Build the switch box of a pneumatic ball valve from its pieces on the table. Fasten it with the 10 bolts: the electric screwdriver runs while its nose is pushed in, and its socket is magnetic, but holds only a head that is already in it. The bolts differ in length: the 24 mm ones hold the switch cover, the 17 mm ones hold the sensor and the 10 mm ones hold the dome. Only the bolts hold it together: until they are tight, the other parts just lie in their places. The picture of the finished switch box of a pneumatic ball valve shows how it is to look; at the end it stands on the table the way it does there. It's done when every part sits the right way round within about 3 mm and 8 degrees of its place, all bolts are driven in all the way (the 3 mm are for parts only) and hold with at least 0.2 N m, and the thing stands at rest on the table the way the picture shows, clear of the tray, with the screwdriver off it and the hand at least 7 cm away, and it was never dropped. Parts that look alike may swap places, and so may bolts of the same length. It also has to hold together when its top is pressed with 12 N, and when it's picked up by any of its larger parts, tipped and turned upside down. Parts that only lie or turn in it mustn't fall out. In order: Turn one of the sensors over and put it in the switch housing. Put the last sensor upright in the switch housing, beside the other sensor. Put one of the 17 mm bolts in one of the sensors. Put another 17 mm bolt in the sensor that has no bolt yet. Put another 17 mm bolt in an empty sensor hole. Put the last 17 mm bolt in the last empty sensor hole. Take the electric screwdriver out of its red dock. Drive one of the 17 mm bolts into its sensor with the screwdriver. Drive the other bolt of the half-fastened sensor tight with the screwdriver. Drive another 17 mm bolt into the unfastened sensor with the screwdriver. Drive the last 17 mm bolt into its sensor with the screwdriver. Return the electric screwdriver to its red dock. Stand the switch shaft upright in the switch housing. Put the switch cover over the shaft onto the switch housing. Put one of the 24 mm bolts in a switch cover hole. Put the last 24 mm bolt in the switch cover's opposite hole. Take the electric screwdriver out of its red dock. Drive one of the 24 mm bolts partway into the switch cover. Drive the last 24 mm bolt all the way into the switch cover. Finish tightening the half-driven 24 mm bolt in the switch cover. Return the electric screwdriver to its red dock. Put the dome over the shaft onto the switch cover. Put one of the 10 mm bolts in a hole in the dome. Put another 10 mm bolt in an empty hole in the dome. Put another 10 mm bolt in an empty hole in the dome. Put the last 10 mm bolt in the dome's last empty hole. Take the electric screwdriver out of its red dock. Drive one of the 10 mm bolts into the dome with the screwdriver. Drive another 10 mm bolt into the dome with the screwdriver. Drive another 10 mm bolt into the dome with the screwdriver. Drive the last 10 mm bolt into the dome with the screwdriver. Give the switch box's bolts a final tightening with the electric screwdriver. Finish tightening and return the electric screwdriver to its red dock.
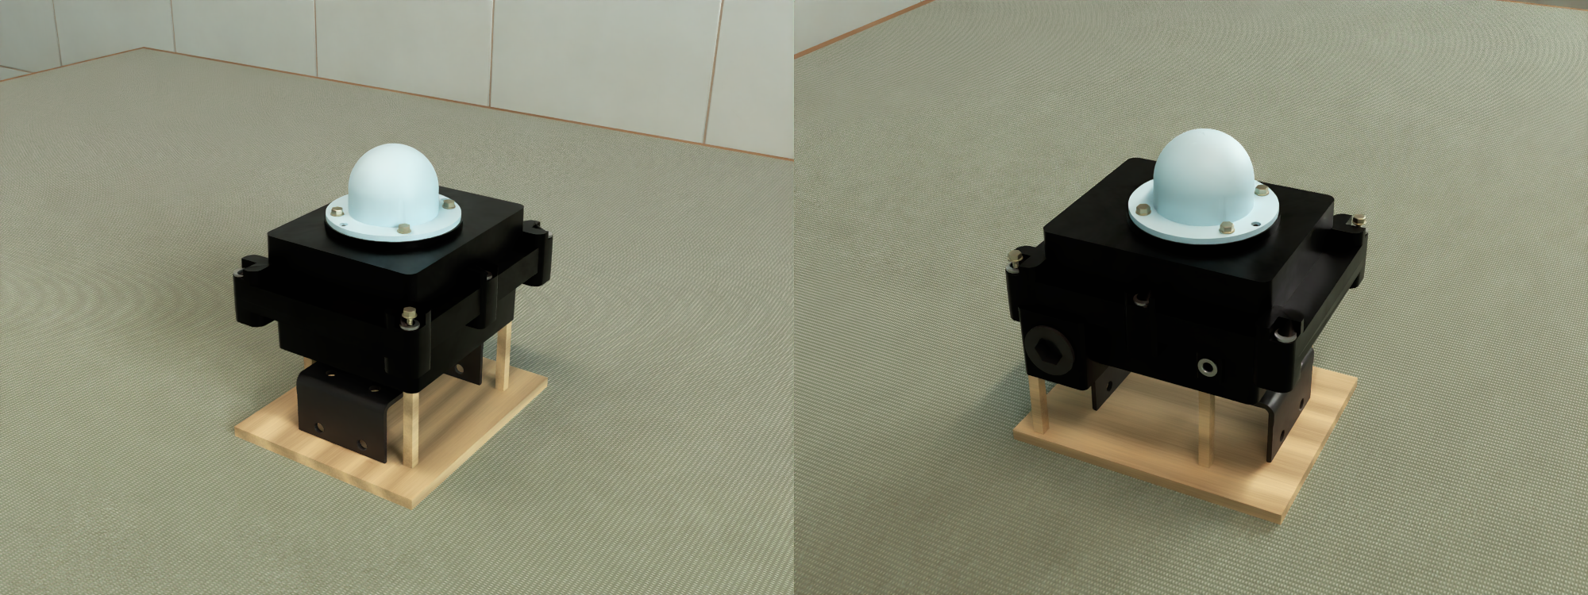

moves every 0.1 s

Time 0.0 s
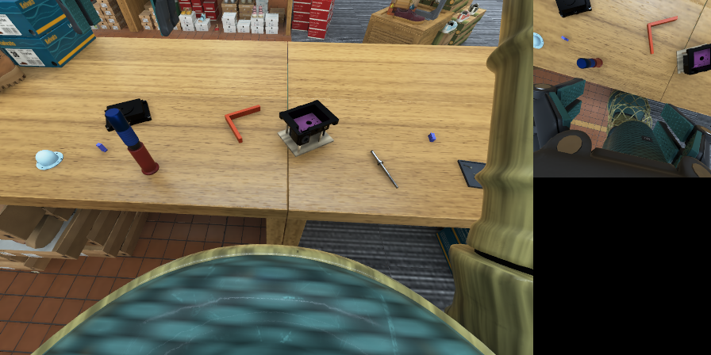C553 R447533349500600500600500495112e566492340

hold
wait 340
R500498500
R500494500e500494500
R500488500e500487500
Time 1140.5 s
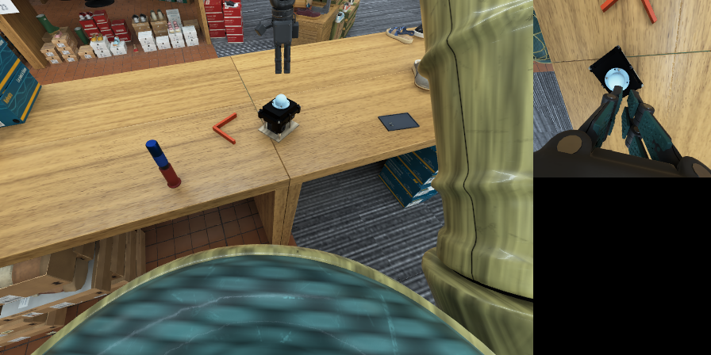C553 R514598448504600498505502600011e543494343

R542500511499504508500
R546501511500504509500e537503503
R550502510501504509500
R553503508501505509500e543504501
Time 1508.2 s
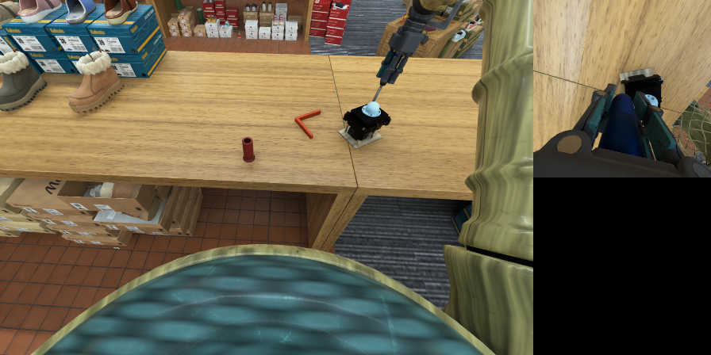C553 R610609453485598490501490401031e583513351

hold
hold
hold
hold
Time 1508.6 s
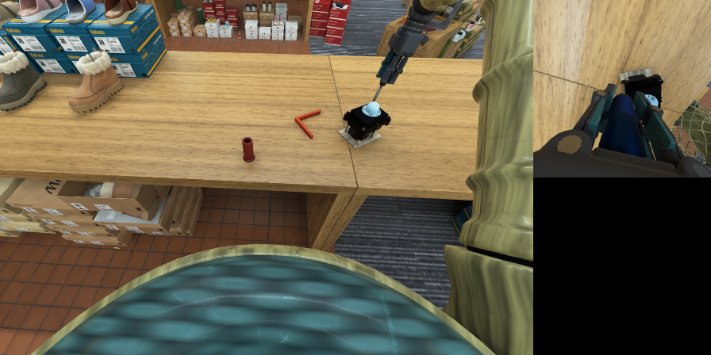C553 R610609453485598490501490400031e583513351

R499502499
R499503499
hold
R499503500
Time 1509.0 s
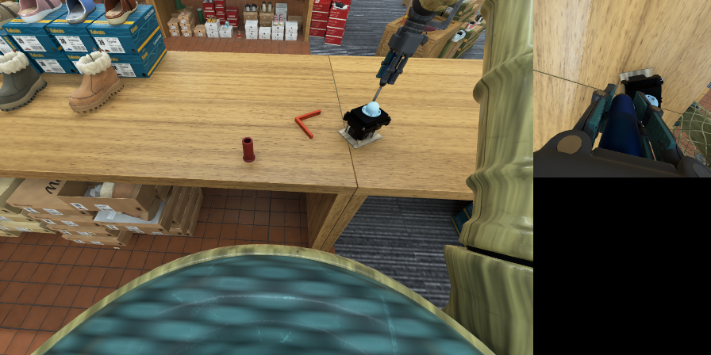C553 R610609453485598490502491400031e583513351

R499504500
hold
hold
hold
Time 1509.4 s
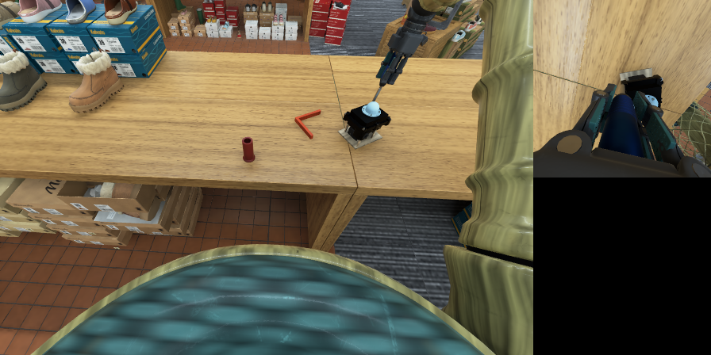C553 R610610453485598490502490400031e583513351

R499504499
hold
hold
hold
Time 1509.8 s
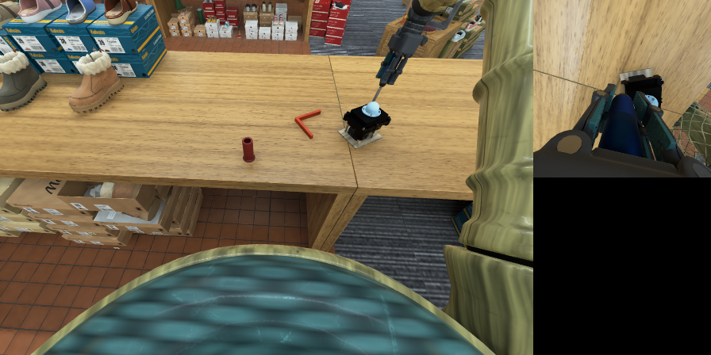C553 R610610453485598490502491400031e583513351

hold
hold
hold
R499504500
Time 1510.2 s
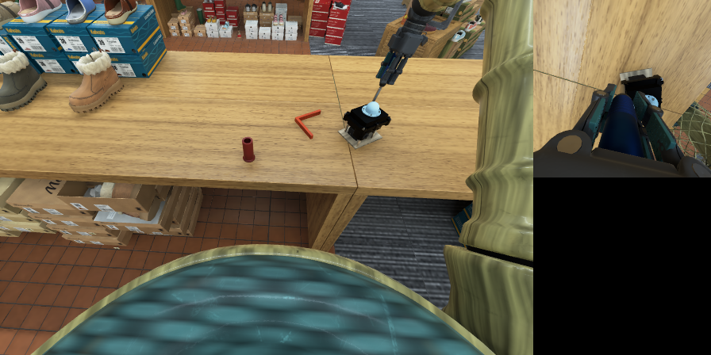C553 R610610453485598490502491400031e583513351

R499505499
hold
hold
R499505500
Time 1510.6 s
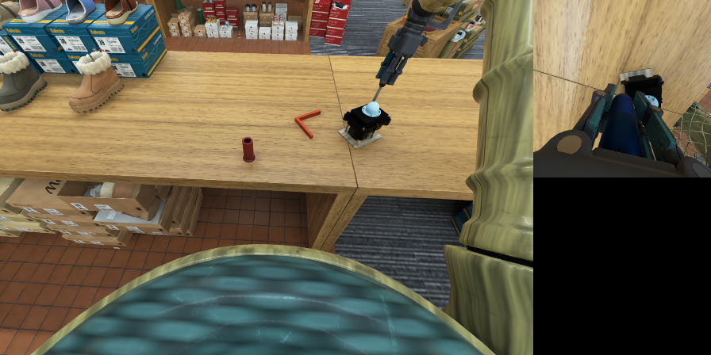C553 R610610453485598491502491400031e583513351

hold
hold
R499505499
R499506499
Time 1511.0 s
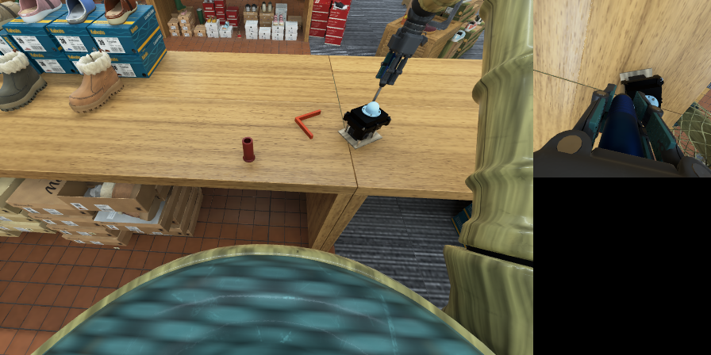C553 R610610453485598490502491400031e583513351

hold
hold
hold
hold
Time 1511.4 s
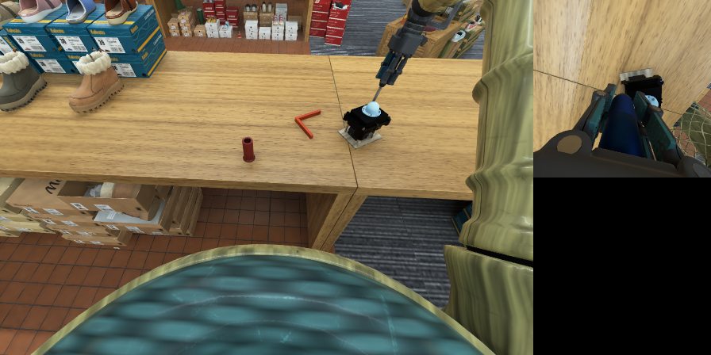C553 R610610453485598490502491400031e583513351

hold
hold
hold
hold
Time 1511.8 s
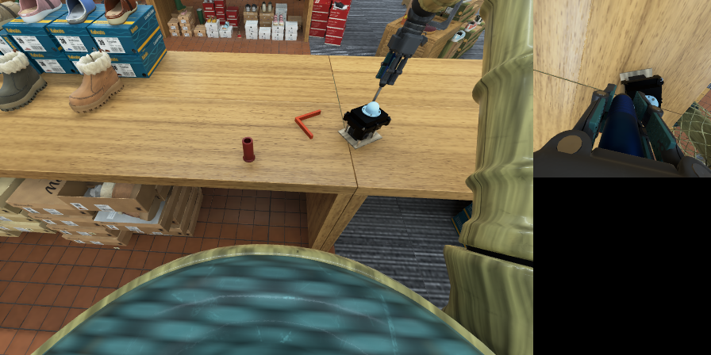C553 R610610453485598490502491400031e583513351

hold
hold
R499507499
hold
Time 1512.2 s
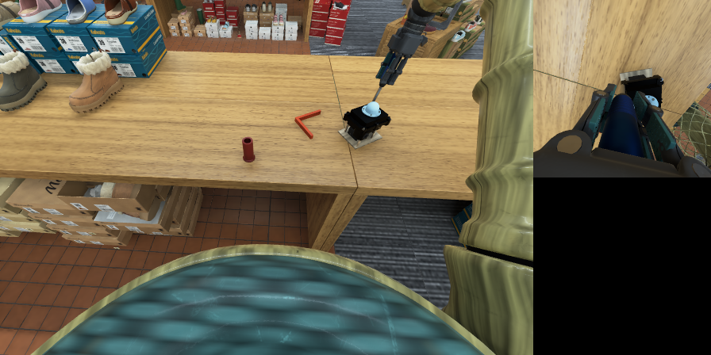C553 R610610453485598491502491400031e583513351

hold
hold
hold
hold
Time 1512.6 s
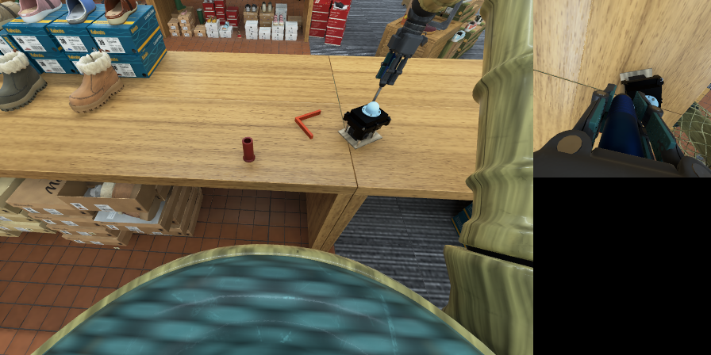C553 R610610453485598491502491400031e583513351

R499506500
hold
hold
R499506499
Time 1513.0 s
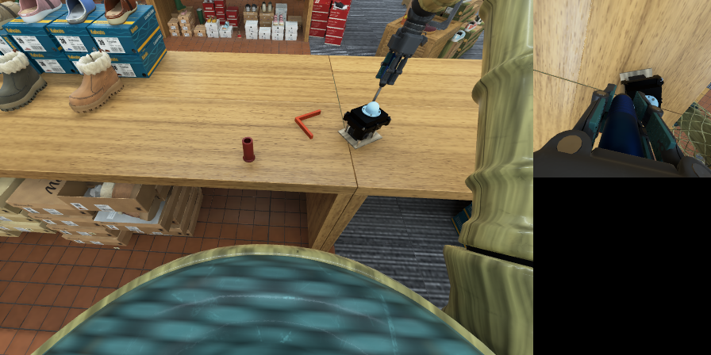C553 R610610453485598490502490400031e583513351

hold
R499505499
R500500500
R501495501
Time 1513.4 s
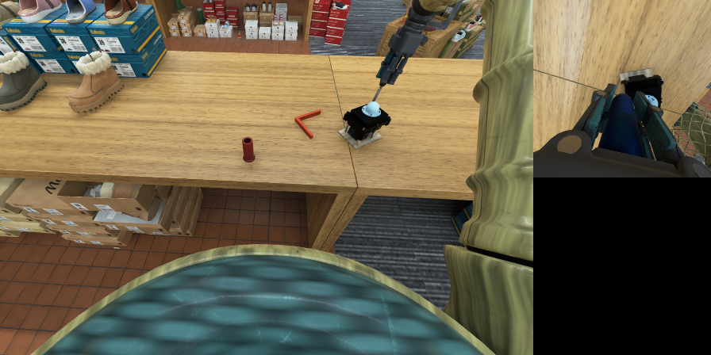C553 R610610453485598490502491400031e583513351

R502491501
R503488500
R505483500
R505482500
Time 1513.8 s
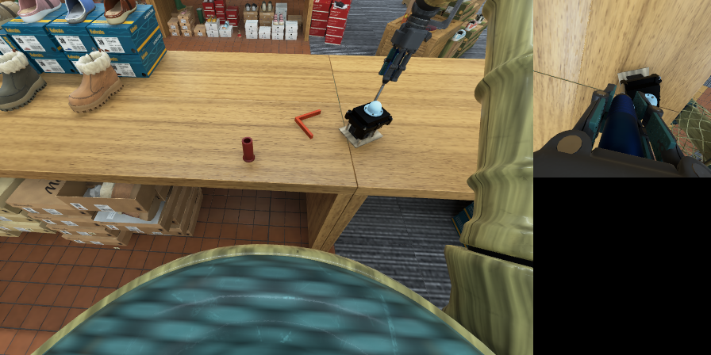C553 R612607453485598489501489401031e583512350

R503486501
hold
hold
hold
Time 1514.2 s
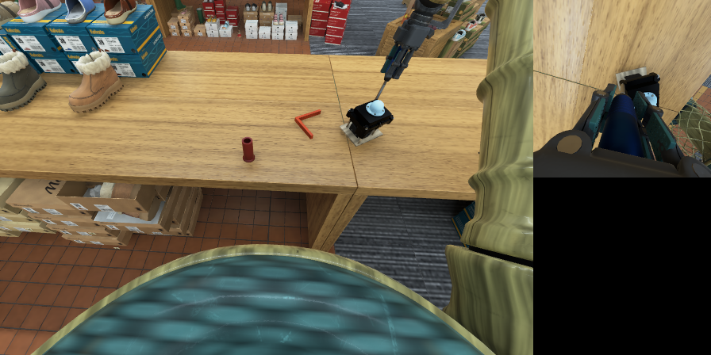C553 R613605453485598490501490401031e584512350

hold
R499495499
hold
hold
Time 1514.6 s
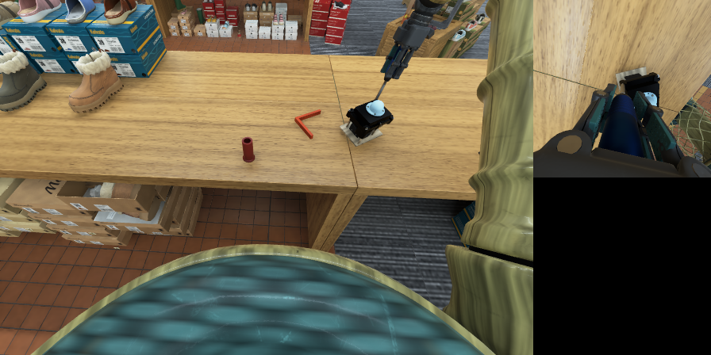C553 R612605453485598490501490401031e584512350

hold
hold
hold
hold
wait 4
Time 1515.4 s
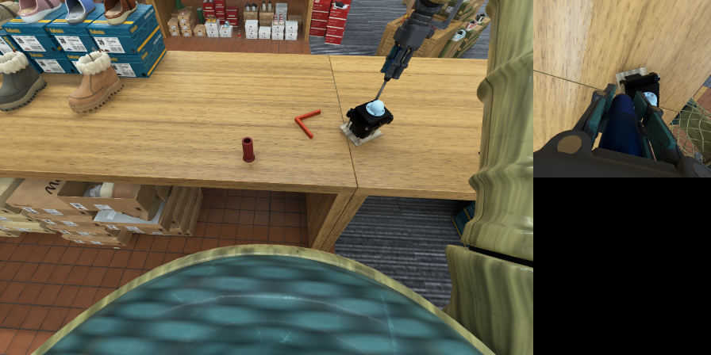C553 R612605453485598490501490401031e584512350

hold
hold
hold
hold
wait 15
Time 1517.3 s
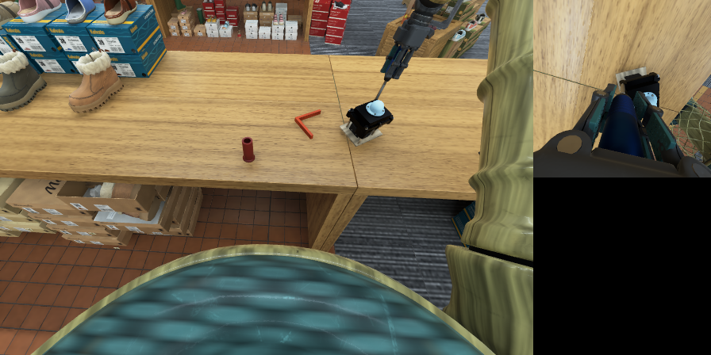C553 R613605453485598490501490401031e584512350

hold
hold
hold
hold
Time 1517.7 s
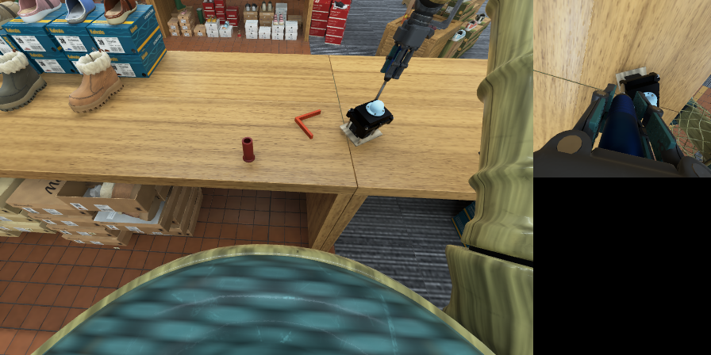C553 R613605453485598490501490401031e584512350

hold
hold
hold
hold
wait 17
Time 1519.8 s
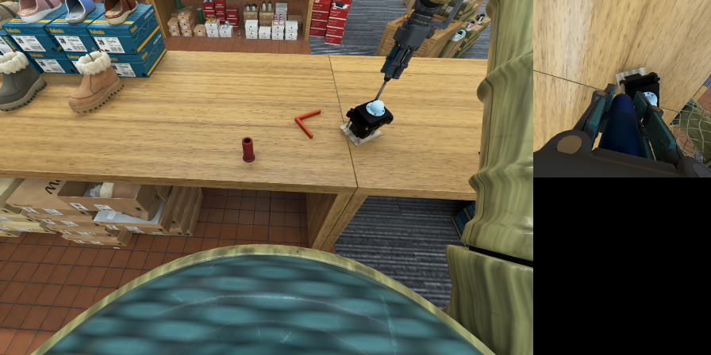C553 R613605453485598490501490401031e584512350

hold
hold
hold
hold
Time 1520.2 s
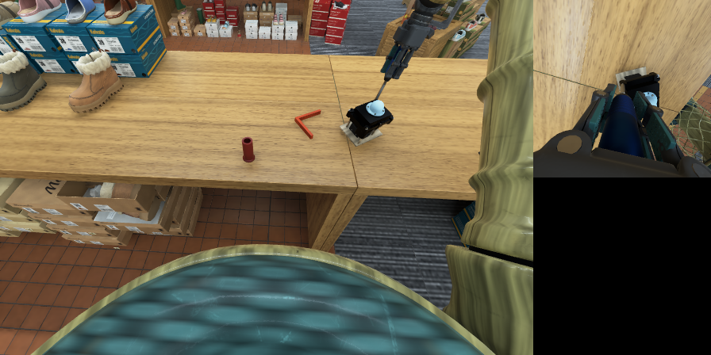C553 R613605453485598490501490401031e584512350

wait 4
R498497500
R497499500
R496500500
R496502499
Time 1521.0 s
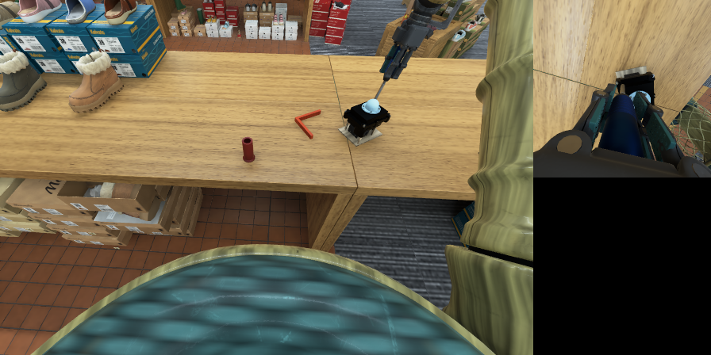C553 R612605454485598490501490401031e584512350

R497504499
R498504499
R498504499
R498506500
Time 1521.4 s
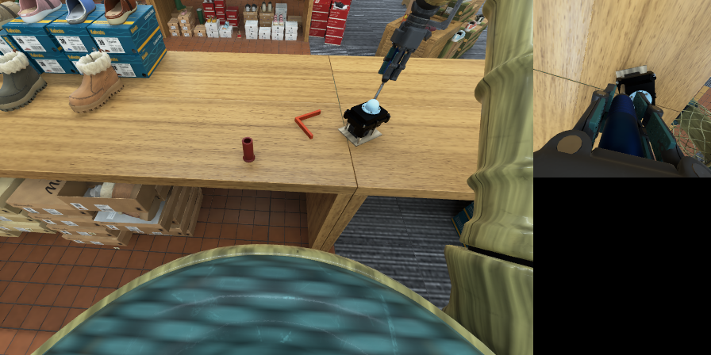C553 R611606454485598490501490400031e583512351

R498507500
R499507499
hold
R499507499
